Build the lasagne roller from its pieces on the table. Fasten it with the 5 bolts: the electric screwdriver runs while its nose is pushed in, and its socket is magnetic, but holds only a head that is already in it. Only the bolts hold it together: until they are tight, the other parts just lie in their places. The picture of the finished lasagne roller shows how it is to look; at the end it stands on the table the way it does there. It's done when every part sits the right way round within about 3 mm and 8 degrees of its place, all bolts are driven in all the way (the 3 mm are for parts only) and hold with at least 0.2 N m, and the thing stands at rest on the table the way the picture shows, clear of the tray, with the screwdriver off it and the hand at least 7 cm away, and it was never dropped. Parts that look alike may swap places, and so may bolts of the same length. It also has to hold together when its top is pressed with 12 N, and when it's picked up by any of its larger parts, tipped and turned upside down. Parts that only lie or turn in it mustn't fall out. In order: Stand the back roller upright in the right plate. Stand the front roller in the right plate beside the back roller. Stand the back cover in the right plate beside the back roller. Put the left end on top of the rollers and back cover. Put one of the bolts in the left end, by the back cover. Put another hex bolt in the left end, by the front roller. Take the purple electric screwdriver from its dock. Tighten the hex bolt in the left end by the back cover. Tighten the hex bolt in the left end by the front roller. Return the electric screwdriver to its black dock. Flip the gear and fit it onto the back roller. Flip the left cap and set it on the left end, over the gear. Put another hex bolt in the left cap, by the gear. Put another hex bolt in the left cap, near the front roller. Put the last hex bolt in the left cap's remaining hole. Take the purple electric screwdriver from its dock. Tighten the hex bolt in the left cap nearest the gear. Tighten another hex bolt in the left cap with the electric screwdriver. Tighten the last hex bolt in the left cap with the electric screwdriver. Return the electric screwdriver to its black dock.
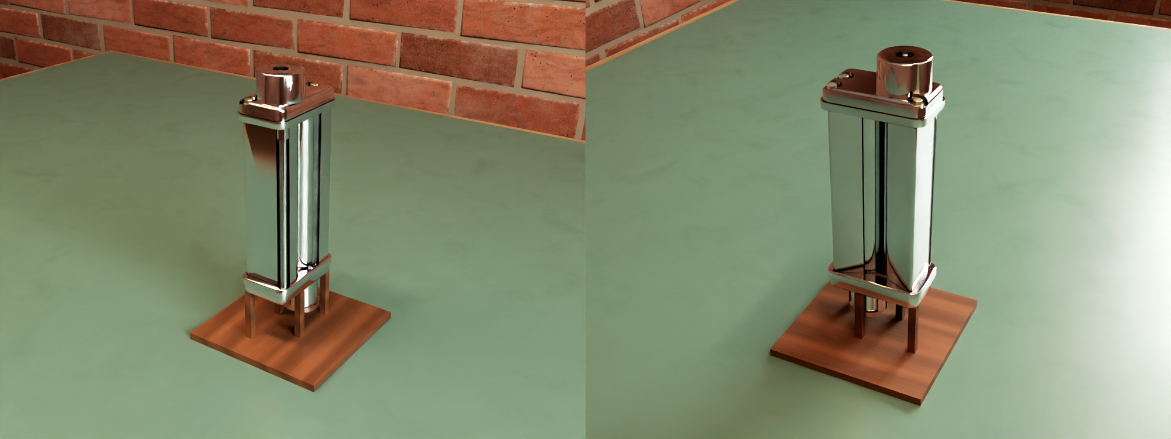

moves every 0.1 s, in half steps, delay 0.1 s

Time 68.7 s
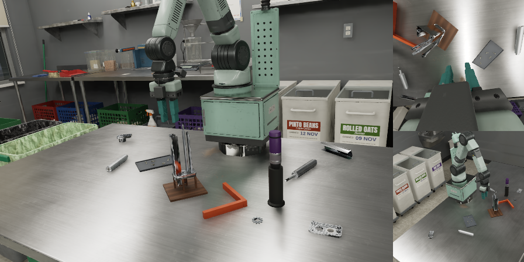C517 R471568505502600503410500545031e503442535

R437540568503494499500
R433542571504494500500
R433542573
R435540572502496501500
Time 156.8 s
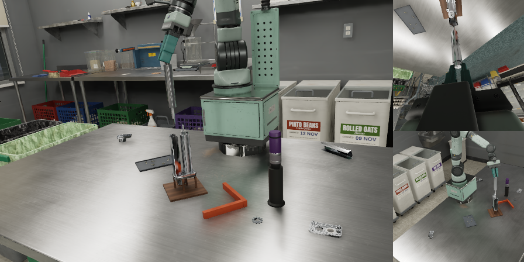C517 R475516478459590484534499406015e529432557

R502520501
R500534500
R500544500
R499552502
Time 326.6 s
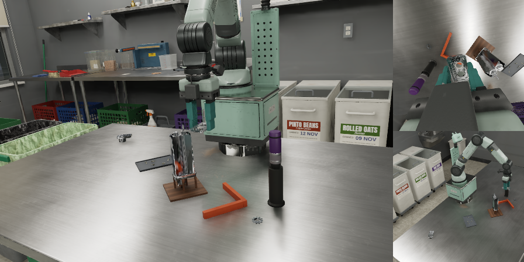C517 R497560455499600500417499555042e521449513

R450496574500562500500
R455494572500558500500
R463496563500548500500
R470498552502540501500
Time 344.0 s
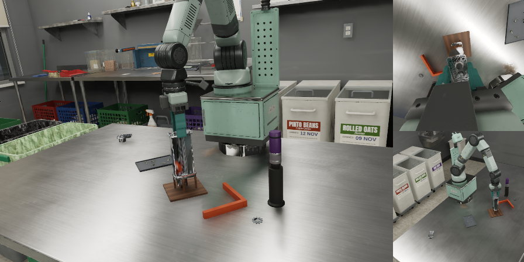C517 R481571480500600501471500596042e514448516

hold
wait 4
R500500500499500502500
R500500500498500504500
R500502500499500506500
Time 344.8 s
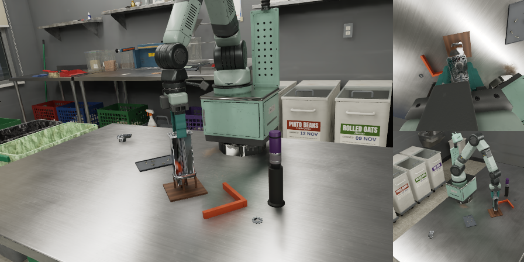C517 R481572480499600500471500596042e514448516

hold
hold
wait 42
R500500500498500499500
R500498500500500496500
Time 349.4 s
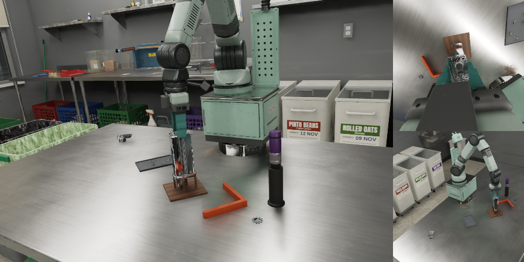C517 R481572480497600500471499596042e516448516

R500496500
R500496500502500495500
hold
hold
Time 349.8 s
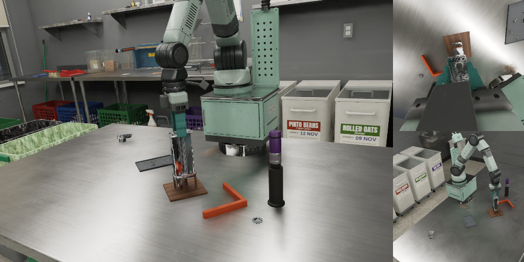C517 R481571480500600501471500596042e514448517

hold
R502502501
hold
hold
hold
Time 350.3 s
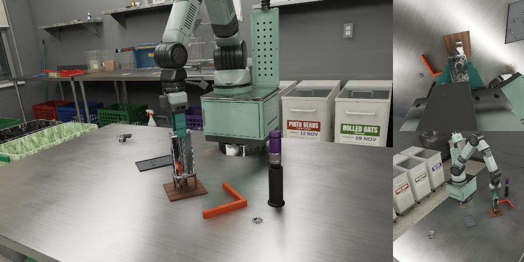C517 R481571480501600501471499596042e514448516

R500500500
hold
hold
R502500501
hold
hold
hold
R499500502
hold
R500502500
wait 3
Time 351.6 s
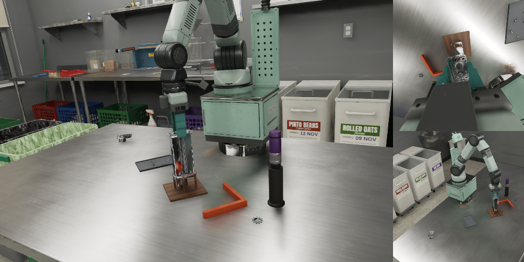C517 R481571480501600501471499596042e514448516

hold
R500502500499500502500
R500502500498500504500
R500504500498500504500
R500504500498500504500
hold
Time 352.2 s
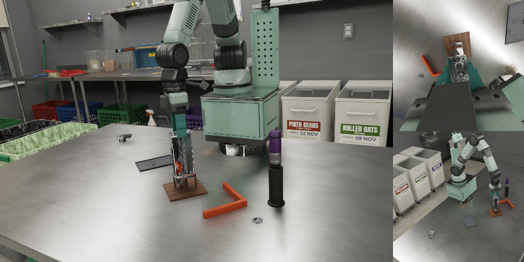C517 R481571480499600500472500596042e515448516

hold
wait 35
R500502500500500500514
R500502500500500500511
hold
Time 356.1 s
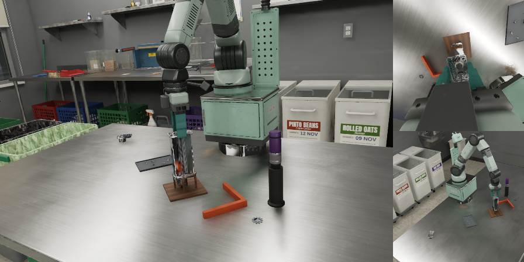C517 R481572480498600500472500596042e515448516

hold
hold
hold
hold
hold
R500500500
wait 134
R500494500
R500482500
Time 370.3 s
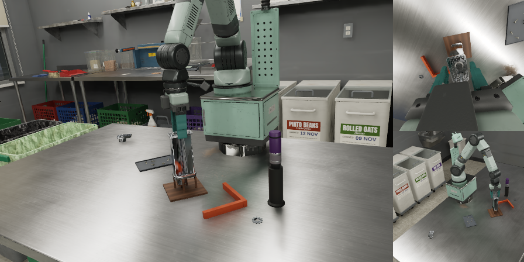C517 R481572480498600500472500596053e515448516

R503466499
R503452499
R499452502499500502503
R495464506501502503500
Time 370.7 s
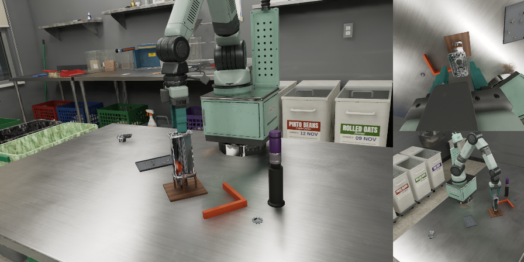C517 R482566480498600500472500596053e517445520

R491482516501506507488
R483504523501510512500
R477524538503516519468
R470542552505522524500
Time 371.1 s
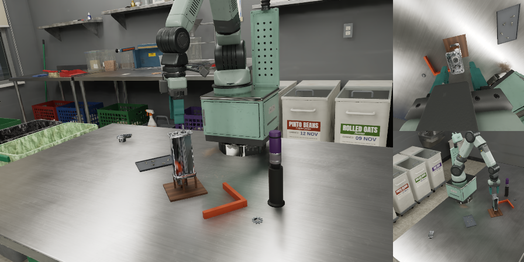C517 R480561482493600500475498597045e520442524

R465556563505528528481
R459566573505530533500
R456564575505532537500
R453560576505532537500
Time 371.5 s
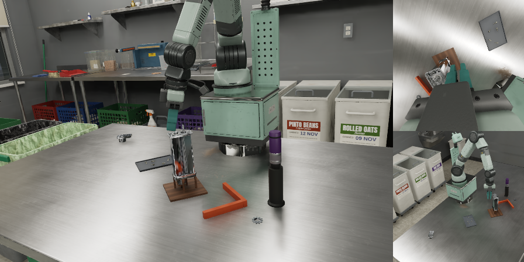C517 R472572495475596507495492600012e525447515

R451560575505532537500
R451562577505534537500
R454562574505532537500
R452562577505532537500
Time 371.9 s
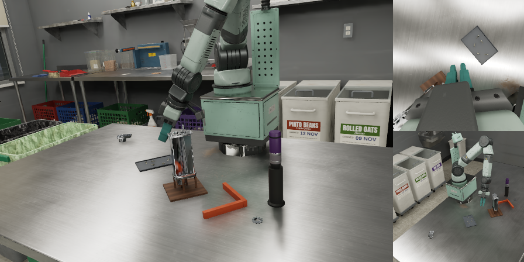C517 R463585511453586519521490597012e533465495

R455560576505532537500
R459556572506530536500
R467552560504526530500
R471546546503520523500
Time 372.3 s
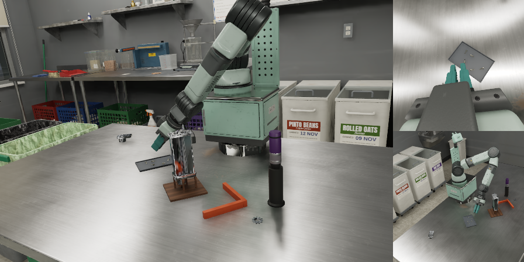C517 R453597526438571534544495590012e537495479

R476542533502514514500
R481542522501508507500
R487538514
R492530508
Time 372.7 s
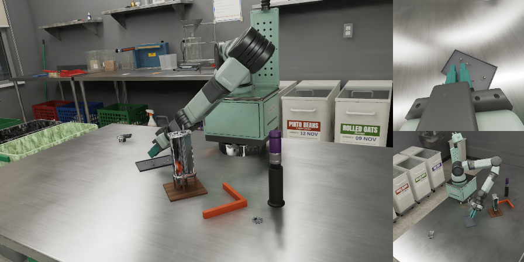C517 R448606534435563543554500584012e536515475

R497522503
R498516499
R500510500
R500504500
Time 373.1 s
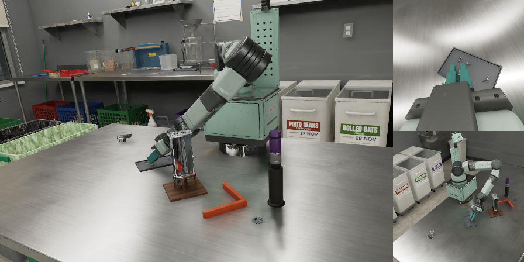C517 R447612535435563543554500584012e534520475

hold
R500500500
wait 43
R500502500
R500504500500502500500
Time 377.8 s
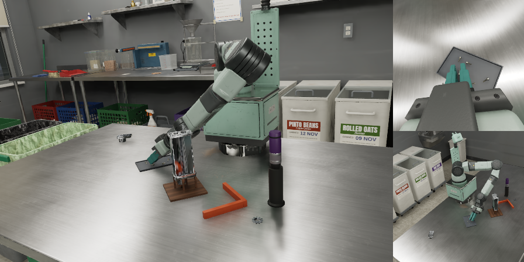C517 R447612535435563542554500584012e534521475

R500506500500506500500
R500506500500506500500
R501506498500504500500
R501506498
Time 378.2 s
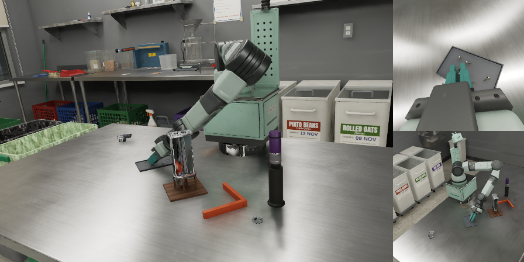C517 R447613535436563545557500582012e534522475

R500506500
R500506500
R500504500
R500504500
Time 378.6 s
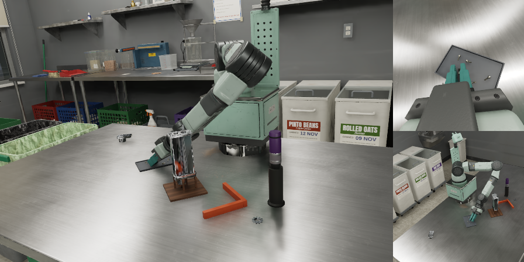C517 R447615535436563545557500582012e534523475

R500500500
hold
hold
hold
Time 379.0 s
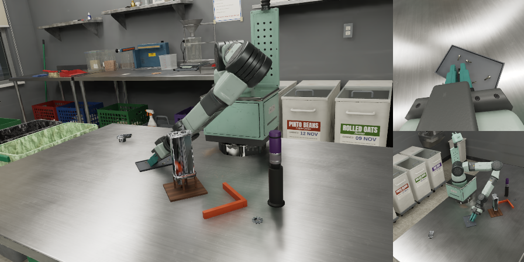C517 R447615534436563545557500582012e535523475

hold
hold
R500500500500502500489
hold
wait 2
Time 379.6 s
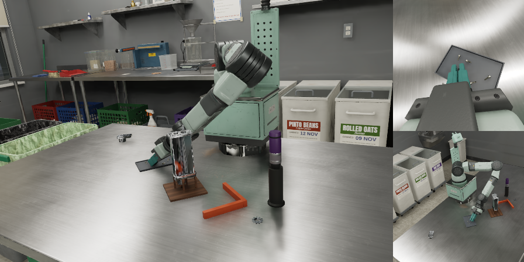C517 R447615535437563545558500581006e535523475

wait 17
R500490500498500499500
R503478499
R507466494494502493500
R512460488490504489500
R522458479480510480500
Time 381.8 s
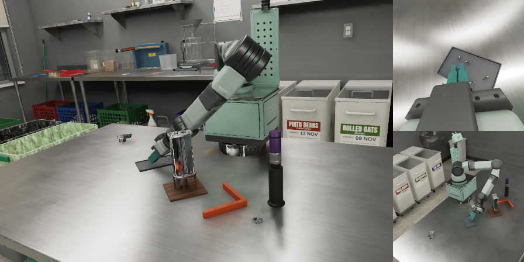C517 R448611534438565544558500581006e533516475

R533460471473514473500
R539458461467518466500
R543456451462518461500
R545450443459520460500
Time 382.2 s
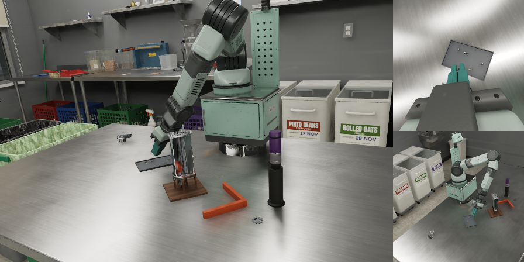C517 R454602528455582536566503575006e519486483

R546446442459522460500
R549442439458524462500
R550436437460524462500
R553430436459526464500
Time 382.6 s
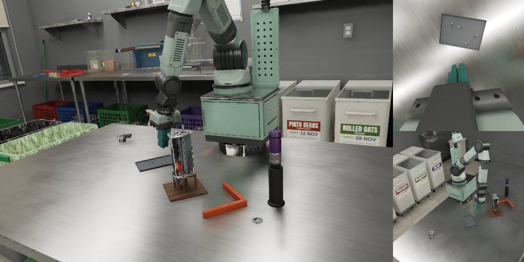C517 R463591516483598514577504563006e503458508

R554426437458528466500
R554426437457528470500
R554428437459526475500
R549432439463524479500
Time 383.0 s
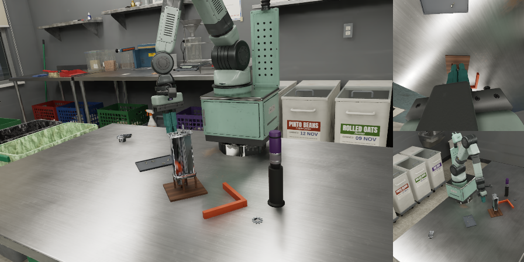C517 R474576504506599486588502547006e499444532

R541442448470520484500
R532454457474516489500
R525464463480512491500
R518484469485508493500
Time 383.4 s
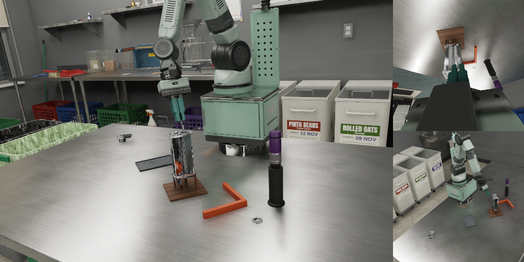C517 R483564493512592463594501533006e503439544

R512506477491506496500
R508518486
R504520491
R502518495
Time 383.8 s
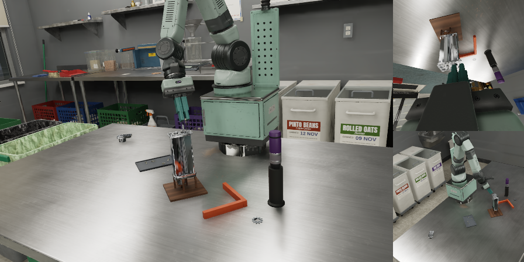C517 R486563488513589456596500528006e501439544

R501514498
R502510501
R502510501
R502508501
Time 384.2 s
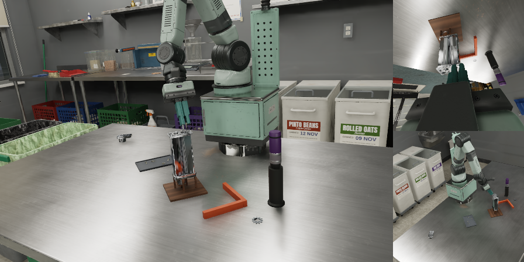C517 R486567487513589456596500528006e498441543

hold
hold
hold
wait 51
R500502500
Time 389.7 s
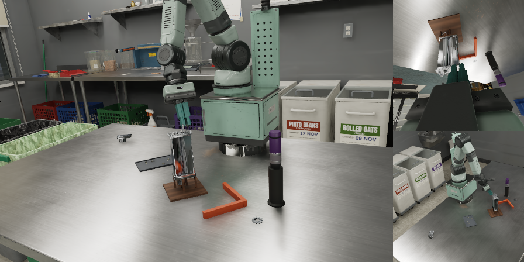C517 R486568487513589456596500528006e497441542

R498506499
R498506499
R500506500
hold
